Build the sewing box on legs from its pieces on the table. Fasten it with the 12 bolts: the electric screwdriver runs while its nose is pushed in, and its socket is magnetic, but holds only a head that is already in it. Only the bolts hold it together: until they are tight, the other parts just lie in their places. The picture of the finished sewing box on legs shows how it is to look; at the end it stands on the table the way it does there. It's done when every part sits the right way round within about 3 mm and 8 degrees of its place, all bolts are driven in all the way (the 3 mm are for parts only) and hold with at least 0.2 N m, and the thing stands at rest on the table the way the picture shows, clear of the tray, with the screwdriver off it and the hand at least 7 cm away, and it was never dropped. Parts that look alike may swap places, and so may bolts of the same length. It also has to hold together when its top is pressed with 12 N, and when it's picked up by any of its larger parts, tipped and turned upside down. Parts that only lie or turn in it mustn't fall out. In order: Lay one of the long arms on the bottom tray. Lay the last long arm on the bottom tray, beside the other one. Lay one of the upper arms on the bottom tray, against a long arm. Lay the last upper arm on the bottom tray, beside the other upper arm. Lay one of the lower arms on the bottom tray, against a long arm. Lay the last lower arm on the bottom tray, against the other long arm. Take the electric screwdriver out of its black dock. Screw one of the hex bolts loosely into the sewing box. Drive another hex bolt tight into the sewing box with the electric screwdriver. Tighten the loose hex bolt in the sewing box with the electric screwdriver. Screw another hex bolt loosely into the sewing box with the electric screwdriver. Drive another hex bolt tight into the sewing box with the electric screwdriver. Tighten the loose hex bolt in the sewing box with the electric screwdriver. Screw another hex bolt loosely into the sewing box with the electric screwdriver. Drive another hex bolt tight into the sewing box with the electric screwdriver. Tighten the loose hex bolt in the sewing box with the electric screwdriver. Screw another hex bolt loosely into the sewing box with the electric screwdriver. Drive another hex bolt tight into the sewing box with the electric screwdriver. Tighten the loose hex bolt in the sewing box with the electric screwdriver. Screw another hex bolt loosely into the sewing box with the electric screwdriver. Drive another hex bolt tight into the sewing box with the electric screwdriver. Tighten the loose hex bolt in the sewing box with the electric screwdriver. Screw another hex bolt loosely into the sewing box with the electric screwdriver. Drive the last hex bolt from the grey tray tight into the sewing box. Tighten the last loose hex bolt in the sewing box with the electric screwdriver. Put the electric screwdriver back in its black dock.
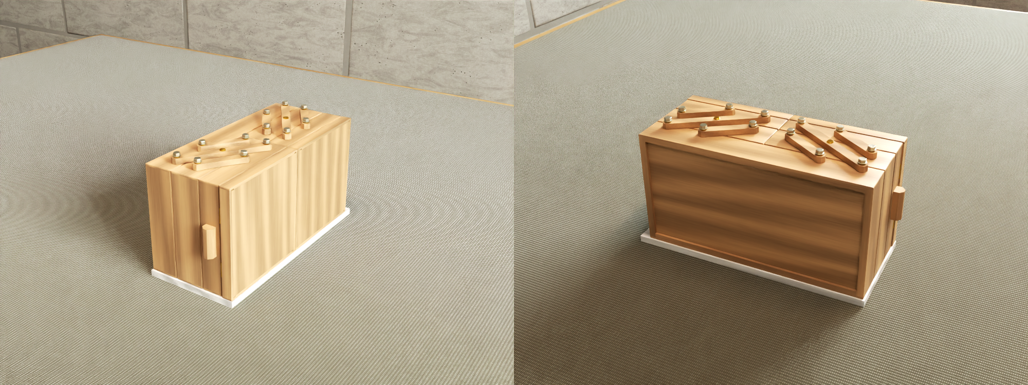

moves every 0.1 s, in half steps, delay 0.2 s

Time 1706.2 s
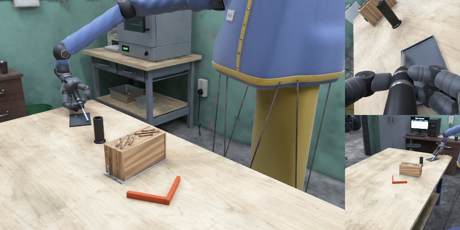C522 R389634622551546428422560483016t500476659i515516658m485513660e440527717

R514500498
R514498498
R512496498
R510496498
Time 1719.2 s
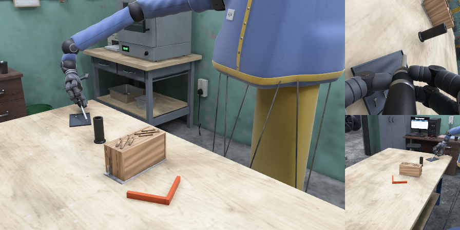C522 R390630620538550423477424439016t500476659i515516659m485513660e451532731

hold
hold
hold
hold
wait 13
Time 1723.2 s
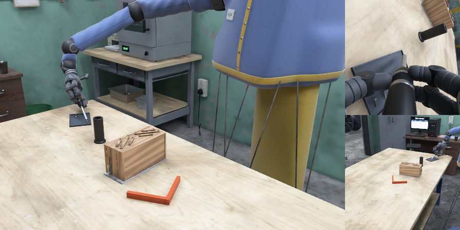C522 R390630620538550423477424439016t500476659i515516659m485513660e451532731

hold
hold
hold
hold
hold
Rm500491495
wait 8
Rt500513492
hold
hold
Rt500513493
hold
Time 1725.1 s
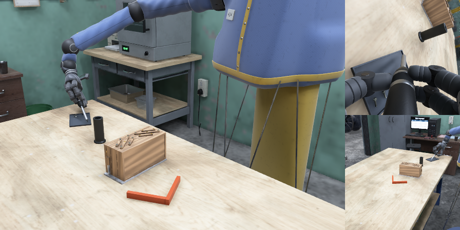C522 R390630620538550423477424439016t500476659i515516659m485513660e451532731

hold
hold
hold
hold
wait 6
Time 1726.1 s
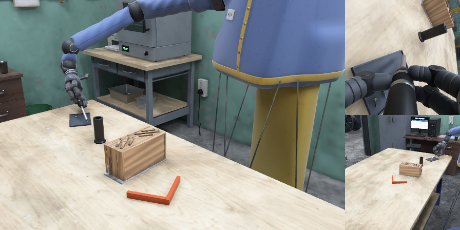C522 R390630620538550423477424439016t500476659i515516659m485513660e451532731

hold
hold
Ri500491496
hold
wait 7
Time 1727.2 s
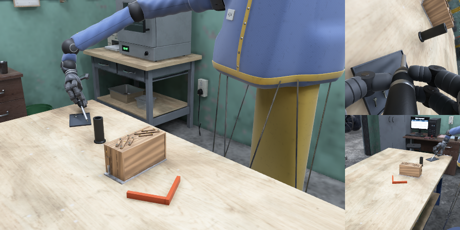C522 R390630620538550423477424439016t500476659i515516659m485513660e451532731

hold
hold
hold
hold
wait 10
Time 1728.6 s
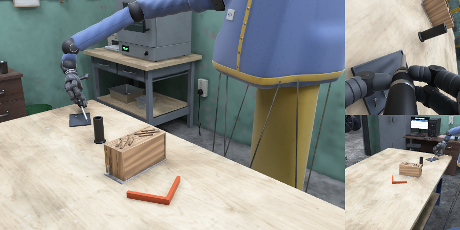C522 R390630620538550423477424439016t500476659i515516659m485513660e451532731

hold
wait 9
R504484500502500504500
R504460498502496510500
R504432496504492518500
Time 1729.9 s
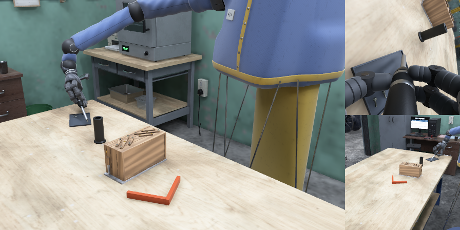C522 R390630620538551423478424439016t500476659i515516659m485513660e452531732

R506410492506490524500
R508396490506488528500
R512392484506484528500e506448516
R516396478506482528500
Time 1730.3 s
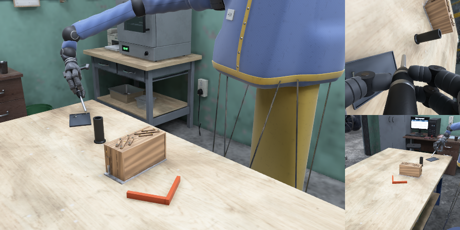C522 R391610619533560428498424435016t500476659i515516659m485513660e455523737

R527402466508480530500
R537414457508480530500
R549434443508480530500
R557448433508478528500
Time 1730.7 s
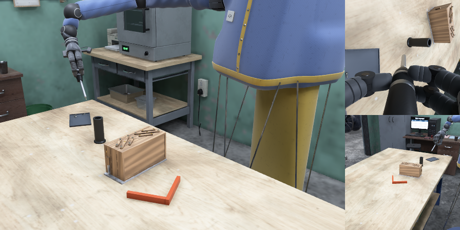C522 R396593613529570434521429433016t500476659i515516659m485513660e457514740

R563462425508478526500e478480476
R565472419508478526500
R569480419508478524500
R571484419508478522500e465492457
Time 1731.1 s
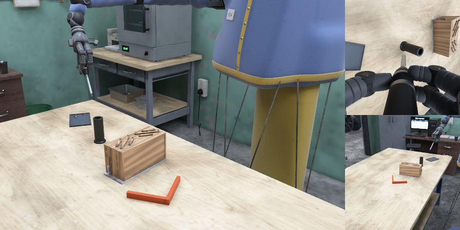C522 R410585595522580444549441435016t500476659i515516659m485513660e453509736

R569482419510478522500
R569484421510478522500
R569482419508478520500e453482431
R571486419510478518500
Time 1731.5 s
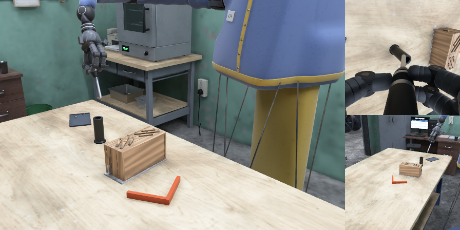C522 R425583578517587453568455441016t500476659i515516659m485513660e443507724

R571486417510478518500e447478409
R573492417510476518500
R571488417510476518500e452472391
R569490419512476518500
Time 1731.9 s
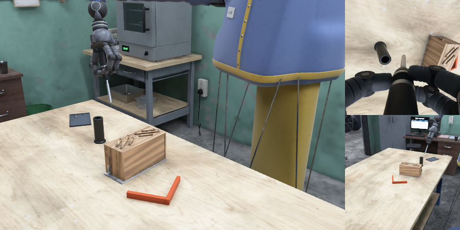C522 R440581560512592462582469452016t500476659i515516659m485513660e431502703

R567486421512476516500
R567486419512476514500e466464367
R567492421512476514500e474452362
R567490419512476514500e486426358
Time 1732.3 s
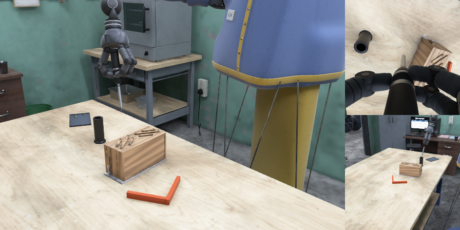C522 R454580543506596472593484466016t500476659i515516659m485513660e422495674

R567490419512476514500e496428352
R569492419514474512500
R569490419514474512500
R569496421514476512500e524454348
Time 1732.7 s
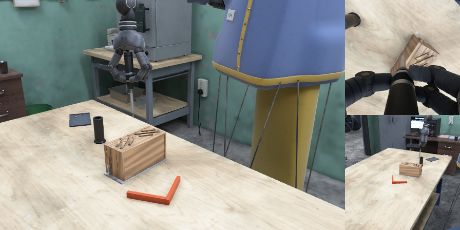C522 R468579525501598482598496483015t500476659i515516659m485513660e420481640

R565500425514476510500e540428357
R557502431512476508500e546434375
R541508453510480506500i500490495e539450409
R524516474508486504500e531462440
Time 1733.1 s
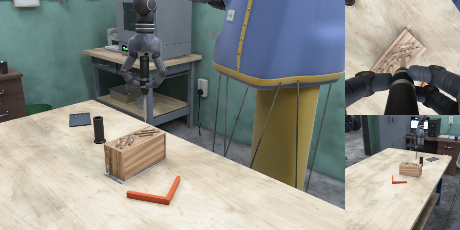C522 R480580510496600492600504501015t500476659i515516659m485513660e428467608

R508510492
hold
R502496500t500512494
hold
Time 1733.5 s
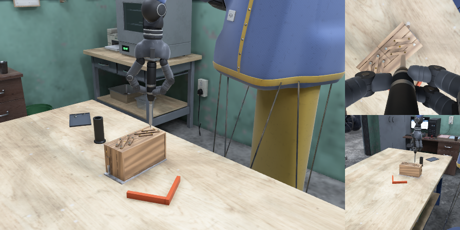C522 R482582508495600494600505506015t500476659i515516659m485513660e433462600

hold
hold
hold
hold
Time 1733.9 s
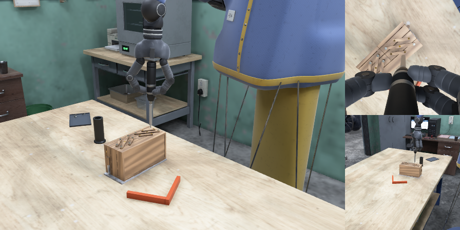C522 R482582508495600494600505506015t500476659i515516659m485513660e433463600

hold
hold
hold
R502496498500500502500
hold
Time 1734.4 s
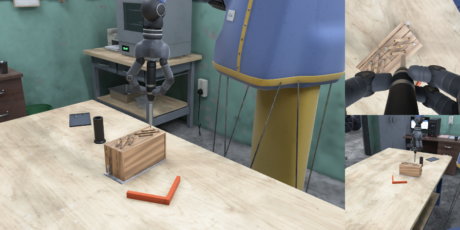C522 R482582508495600494600505506015t500476659i515516659m485513660e432463600

hold
hold
hold
hold
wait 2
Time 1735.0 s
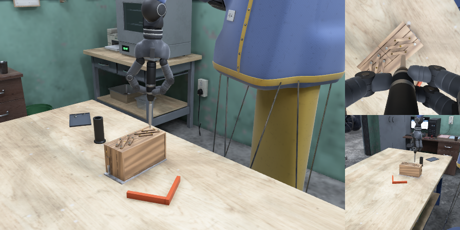C522 R482582508495600494600506506015t500476659i515516659m485513660e433462600

hold
hold
hold
hold
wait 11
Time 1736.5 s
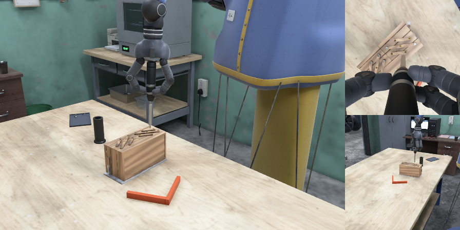C522 R482582508495600494600506506015t500476659i515516659m485513660e433462600

hold
hold
hold
hold
Ri500490494
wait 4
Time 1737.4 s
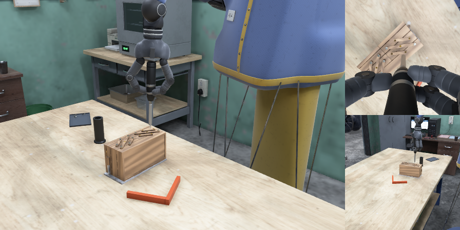C522 R482582508495600494600506506015t500476659i515516659m485513660e433462600

hold
hold
hold
hold
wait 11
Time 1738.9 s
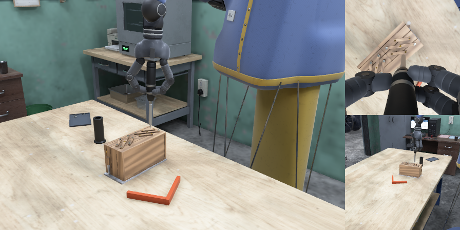C522 R482582508495600494600506506015t500476659i515516659m485513660e433462600

hold
hold
hold
hold
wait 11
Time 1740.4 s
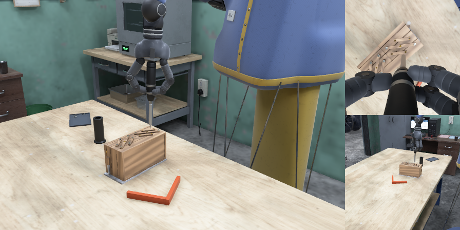C522 R482582508495600494600506506015t500476659i515516659m485513660e433462600

hold
Ri500489494
hold
hold
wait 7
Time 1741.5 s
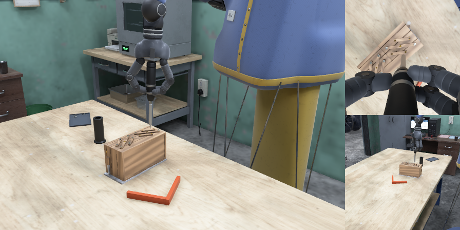C522 R482582508495600494600506506015t500476659i515516659m485513660e433462600

hold
hold
hold
hold
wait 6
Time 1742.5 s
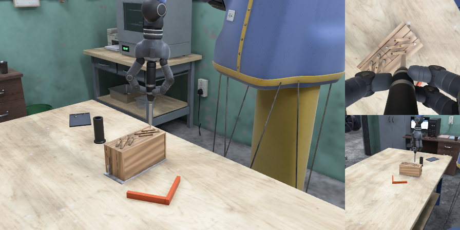C522 R482582508495600494600506506015t500476659i515516659m485513660e433462600

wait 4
Rt500512495
hold
hold
Rt500512494
hold
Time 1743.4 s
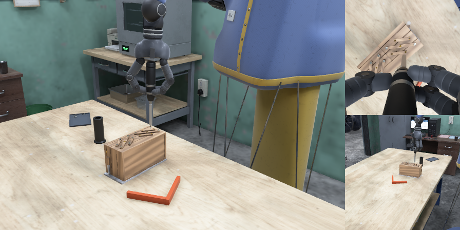C522 R482582508495600494600506506016t500476659i515516659m485513660e433462600

hold
hold
hold
hold
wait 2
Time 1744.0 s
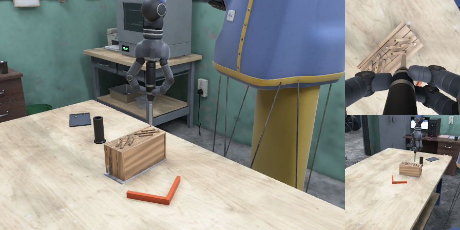C522 R482582508495600494600506506016t500476659i515516659m485513660e433462600

hold
hold
hold
hold
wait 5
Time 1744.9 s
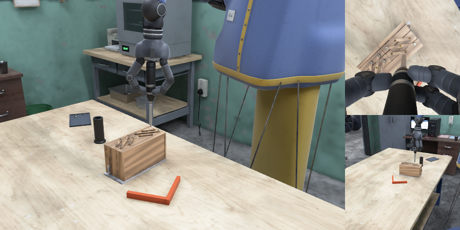C522 R482582508495600494600506506016t500476659i515516659m485513660e433462600

hold
hold
hold
hold
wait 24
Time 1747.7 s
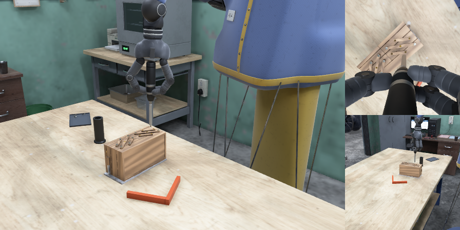C522 R482582508495600494600506506016t500476659i515516659m485513660e433462600

hold
hold
hold
hold
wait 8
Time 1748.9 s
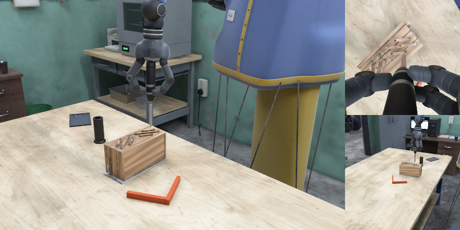C522 R482582508495600494600506506016t500476659i515516659m485513660e433462600

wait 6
Rm500491496
hold
hold
hold
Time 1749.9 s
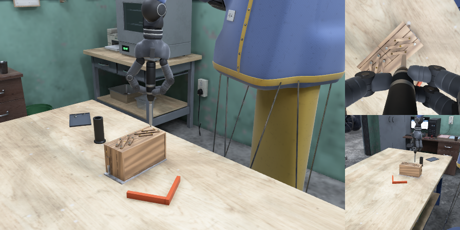C522 R482582508495600494600506506016t500476659i515516659m485513660e433462600

hold
Rm500491495
hold
hold
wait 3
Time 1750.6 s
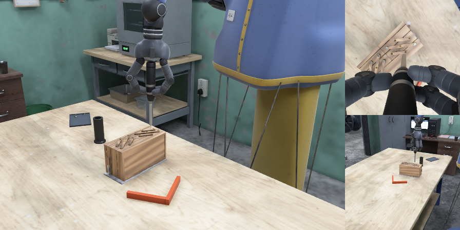C522 R482582508495600494600506506016t500476659i515516659m485513660e433462600

hold
hold
hold
hold
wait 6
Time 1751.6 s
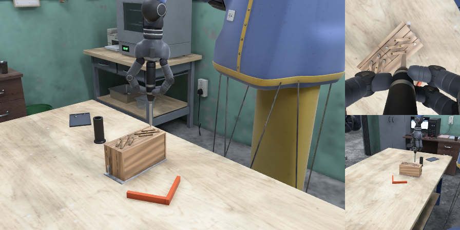C522 R482582508495600494600506506016t500476659i515516659m485513660e433462600

hold
hold
hold
hold
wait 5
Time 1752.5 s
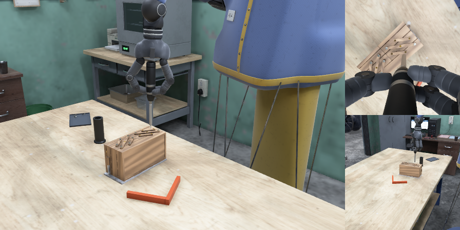C522 R482582508495600494600506506016t500476659i515516659m485513660e433462600

hold
hold
hold
hold
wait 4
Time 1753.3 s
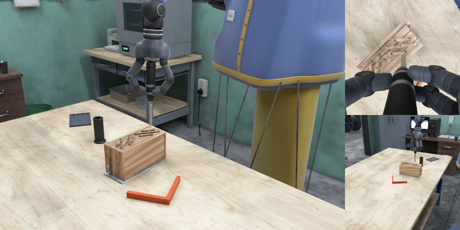C522 R482582508495600494600506506016t500476659i515516659m485513660e433462600

hold
hold
hold
hold
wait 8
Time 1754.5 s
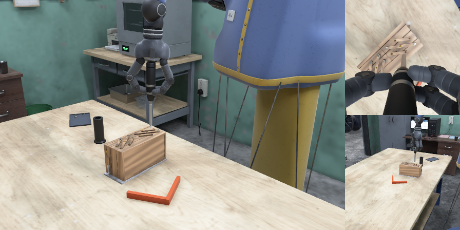C522 R482582508495600494600506506016t500476659i515516659m485513660e433462600

hold
hold
hold
hold
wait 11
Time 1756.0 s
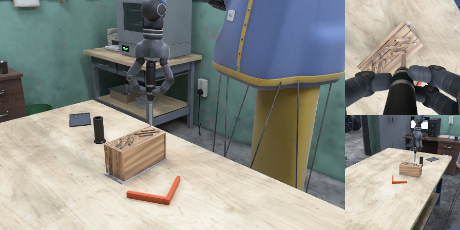C522 R482582508495600494600506506016t500476659i515516659m485513660e433462600

hold
hold
hold
hold
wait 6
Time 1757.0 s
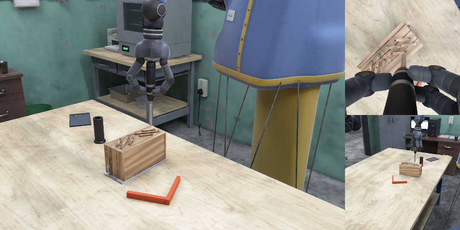C522 R482582508495600494600506506016t500476659i515516659m485513660e433462600

hold
hold
hold
hold
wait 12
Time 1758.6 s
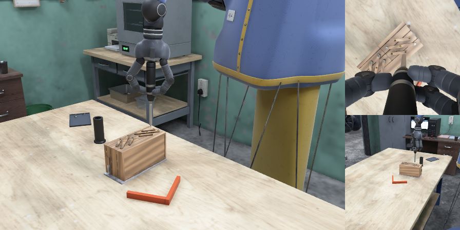C522 R482582508495600494600506506016t500476659i515516659m485513660e433462600

hold
hold
hold
hold
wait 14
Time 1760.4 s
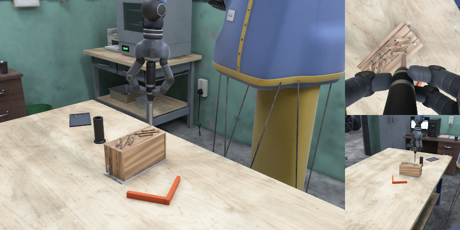C522 R482582508495600494600506506016t500476659i515516659m485513660e433462600

hold
hold
hold
hold
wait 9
